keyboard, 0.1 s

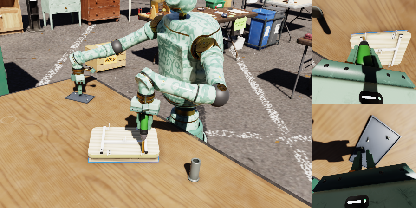R -412 818 1666, 0 100 0, 39 0 -92, 14. L -9 670 1074, 0 100 -1, -98 0 22, 33. Base. Camera 849, 3 47 88, 100 -6 0

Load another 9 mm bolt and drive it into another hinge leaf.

L> x10
